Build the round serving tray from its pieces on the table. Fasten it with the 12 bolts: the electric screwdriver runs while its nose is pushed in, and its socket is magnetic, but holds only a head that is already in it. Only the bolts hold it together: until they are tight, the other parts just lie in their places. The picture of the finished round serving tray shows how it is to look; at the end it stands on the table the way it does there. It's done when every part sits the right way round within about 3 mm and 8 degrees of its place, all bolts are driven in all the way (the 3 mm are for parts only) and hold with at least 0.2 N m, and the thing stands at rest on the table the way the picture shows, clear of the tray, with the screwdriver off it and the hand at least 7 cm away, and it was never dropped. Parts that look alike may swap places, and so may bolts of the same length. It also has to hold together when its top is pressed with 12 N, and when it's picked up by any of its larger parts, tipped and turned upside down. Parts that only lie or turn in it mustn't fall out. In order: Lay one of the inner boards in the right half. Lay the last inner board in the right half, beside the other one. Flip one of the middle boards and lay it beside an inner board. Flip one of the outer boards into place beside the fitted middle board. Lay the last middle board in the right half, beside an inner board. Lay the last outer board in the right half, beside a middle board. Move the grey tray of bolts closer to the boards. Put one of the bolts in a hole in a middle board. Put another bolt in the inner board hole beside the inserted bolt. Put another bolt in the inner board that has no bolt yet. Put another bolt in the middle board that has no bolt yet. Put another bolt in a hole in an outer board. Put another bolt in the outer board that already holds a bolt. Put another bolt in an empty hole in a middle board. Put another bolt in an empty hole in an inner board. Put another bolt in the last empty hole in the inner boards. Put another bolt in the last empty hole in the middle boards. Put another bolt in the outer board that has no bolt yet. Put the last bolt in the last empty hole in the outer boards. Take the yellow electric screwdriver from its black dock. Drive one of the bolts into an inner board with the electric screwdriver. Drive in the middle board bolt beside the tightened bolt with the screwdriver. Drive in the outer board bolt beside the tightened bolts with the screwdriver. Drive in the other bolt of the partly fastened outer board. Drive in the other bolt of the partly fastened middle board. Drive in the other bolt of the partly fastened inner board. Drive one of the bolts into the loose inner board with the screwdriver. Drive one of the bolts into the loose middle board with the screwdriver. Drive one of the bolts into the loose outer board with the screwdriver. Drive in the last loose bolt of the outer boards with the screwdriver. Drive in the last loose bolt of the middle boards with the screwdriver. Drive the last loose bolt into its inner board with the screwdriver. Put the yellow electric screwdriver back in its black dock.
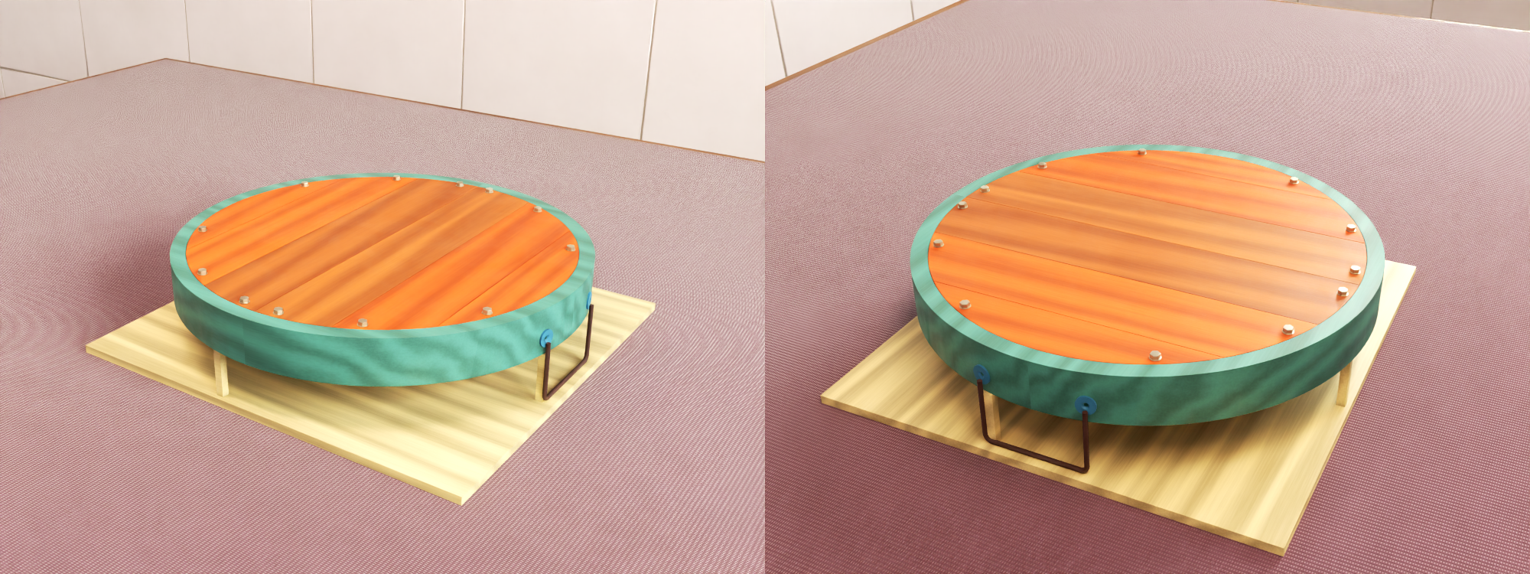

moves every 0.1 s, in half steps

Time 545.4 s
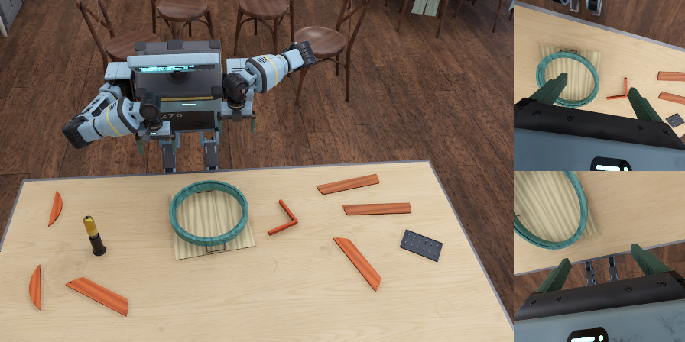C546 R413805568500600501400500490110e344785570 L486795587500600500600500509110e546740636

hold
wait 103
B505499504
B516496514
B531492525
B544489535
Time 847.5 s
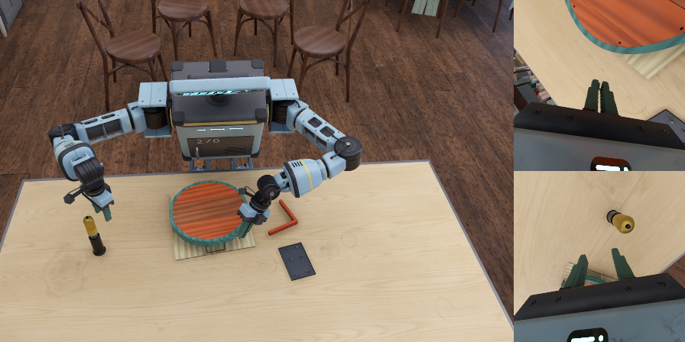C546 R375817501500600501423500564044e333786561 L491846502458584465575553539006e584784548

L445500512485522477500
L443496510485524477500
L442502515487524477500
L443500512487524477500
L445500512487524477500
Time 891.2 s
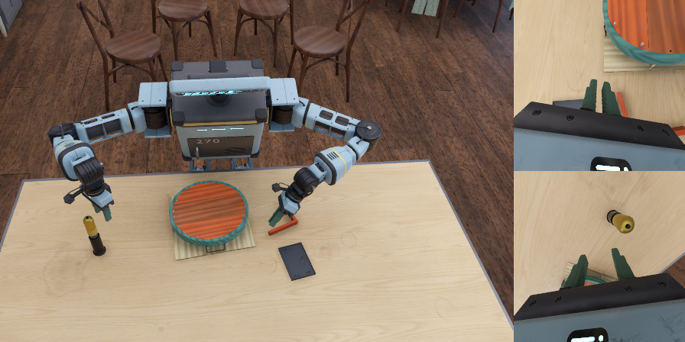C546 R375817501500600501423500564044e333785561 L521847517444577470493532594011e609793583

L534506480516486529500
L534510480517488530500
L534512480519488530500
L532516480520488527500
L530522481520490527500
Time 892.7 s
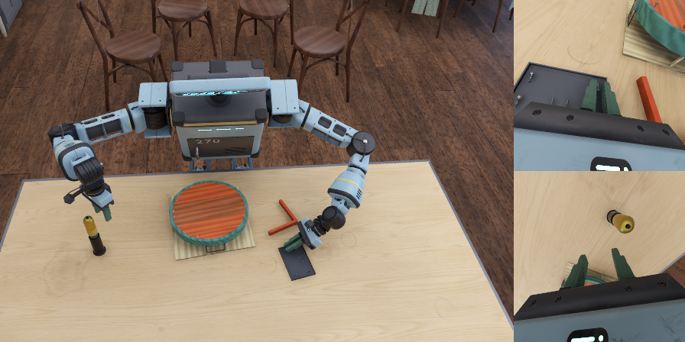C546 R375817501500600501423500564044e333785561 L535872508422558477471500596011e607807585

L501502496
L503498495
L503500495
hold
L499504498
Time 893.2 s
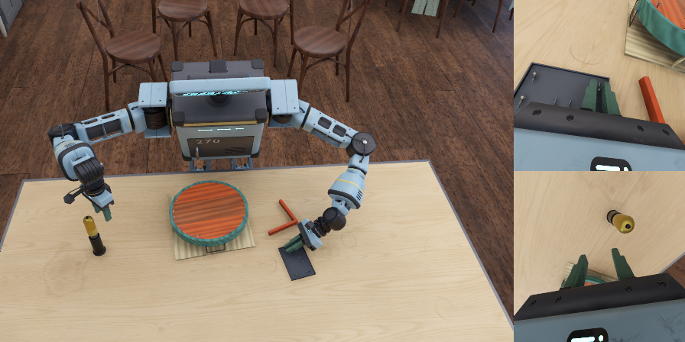C546 R375817501500600501423500564044e333785561 L535872507422558477471500596011e607808584

L500506500
L498506501
hold
hold
L501502502
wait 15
L500502500500500500489
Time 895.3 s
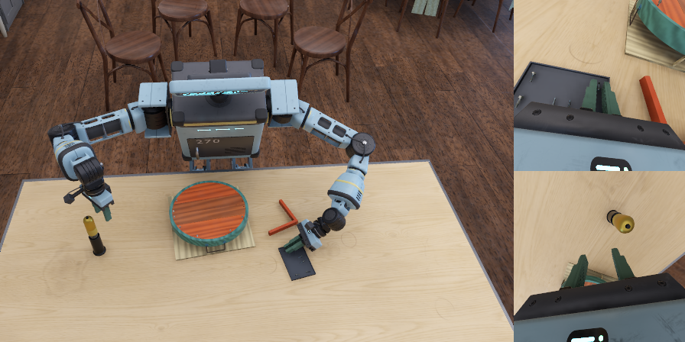C546 R375817501500600501423500564044e333785561 L535873507422558476471500596011e607808584

hold
hold
hold
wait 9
L500484500
L502456499
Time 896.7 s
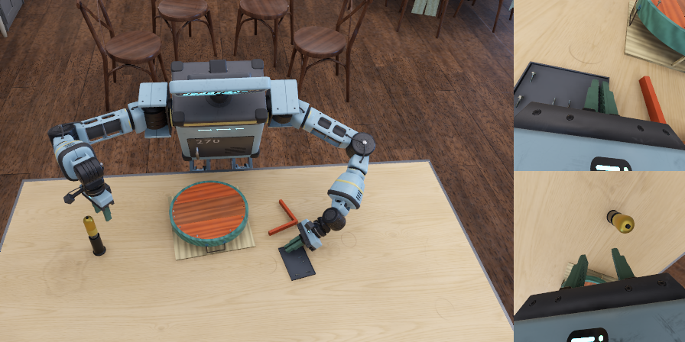C546 R375817501500600501423500564044e333785561 L535872507422558476471500596006e607808584

L501442502493506496500
L499448504485516492500
L497458503478522490500
L495466504476524488500
L493474504475526486500e503482497
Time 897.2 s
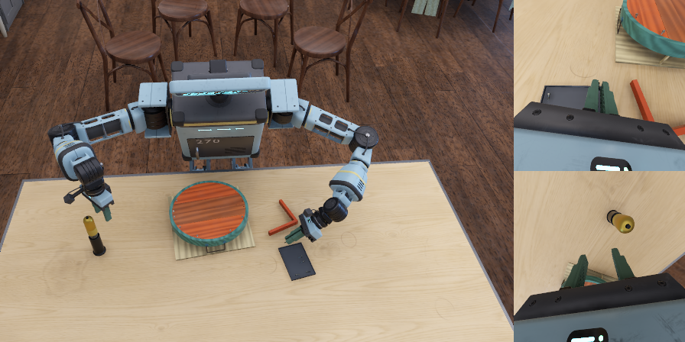C546 R375817501500600501423500564044e333785561 L535859508423560479486517598006e609802586

L493478506475526486500
L491480507476526488500
L491482507476526490500
L490484507476526490500
L490486509476526488500
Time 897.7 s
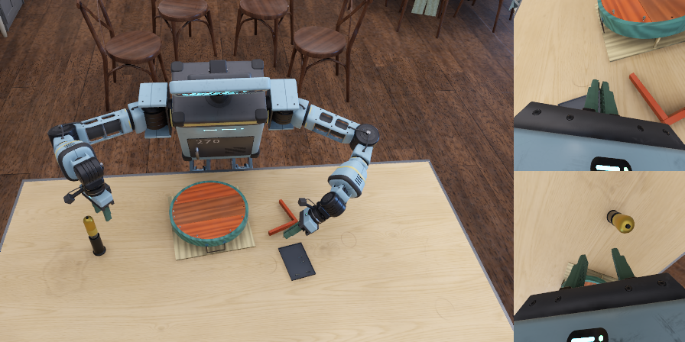C546 R375817501500600501423500564044e333785561 L533854510426565483513539591006e609799585

L488486510476526488500
L488488510476526490500
L487490512476528490500
L487490512476528490500
L486490510478528490500
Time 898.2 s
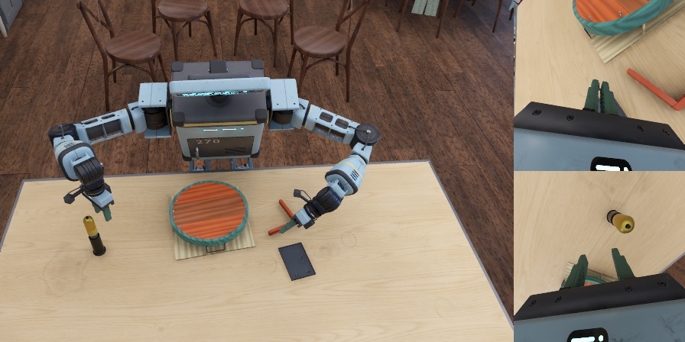C546 R375817501500600501423500564044e333785561 L529851513428569486540556573006e609799585

L487492512478528490500
L487494514479528491500
L486494516477528492500
L486494516477528492500
L485494515479528491500e498492492
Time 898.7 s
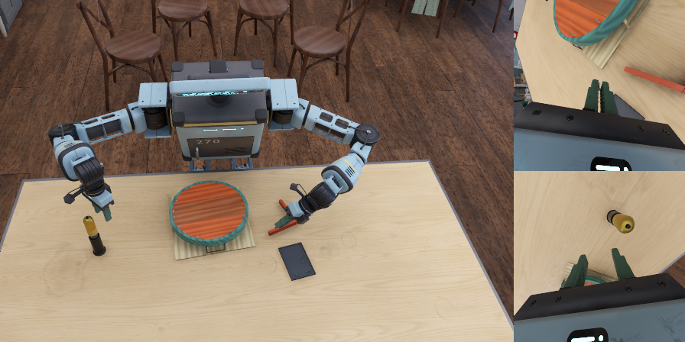C546 R375817501500600501423500564044e333785561 L526849517431572490561565546006e609799584

L484494515479530491500
L484494515479530491500
L484496515479530491500
L484496515479530493500
L484496515479530493500
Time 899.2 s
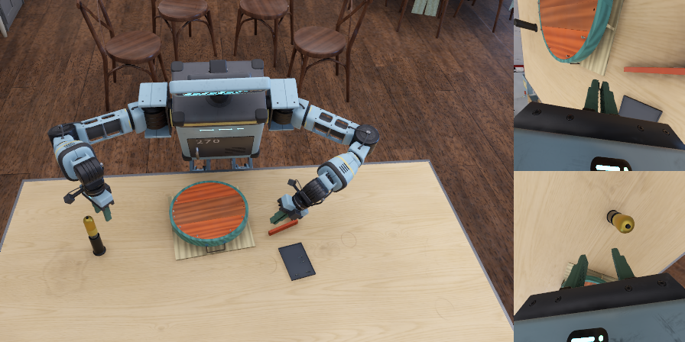C546 R375817501500600501423500564044e333785561 L521847521435576494575565512006e608798581

L485498515481530493500
L485498515481532493500
L484496517480532495500
L482496518480532495500
L482498518482530495500
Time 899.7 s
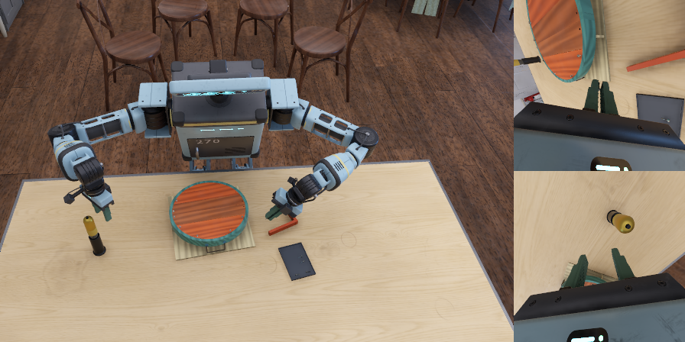C546 R375817501500600501423500564044e333785561 L517846525438579498577560476006e607798579

L484498515482530495500e494494487
L484498515482532495500
L482498518482532495500
L482498518482532495500
L484498517482532497500
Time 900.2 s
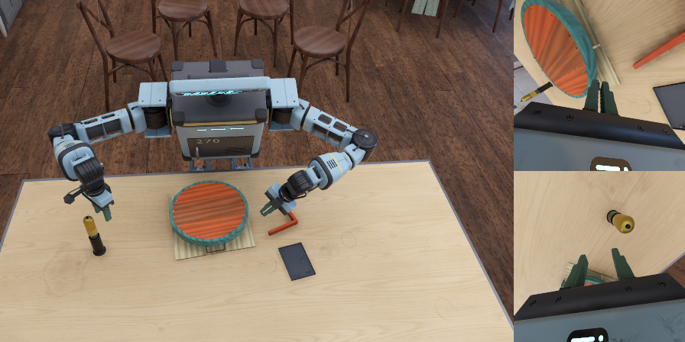C546 R375817501500600501423500564044e333785561 L512846530442582502567549445006e605798575

L482498518482534497500
L482500516482534497500
L484500515482532497500
L484500517485532498500
L484500517485534498500
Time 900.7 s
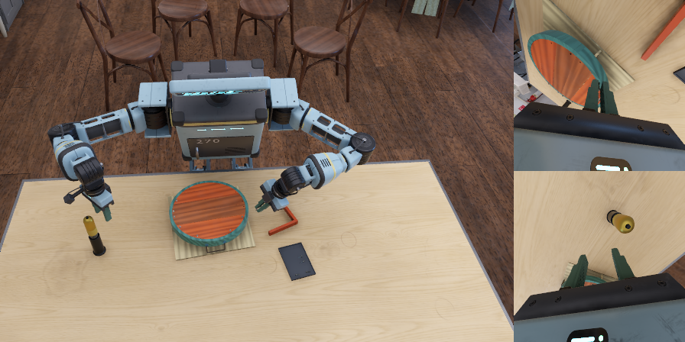C546 R375817501500600501423500564044e333785561 L507846535446584507546536419006e603799571

L484500517482534497500e491496482
L484502515483534499500
L485502515485534498500
L484502515485534498500
L483502513485534500500
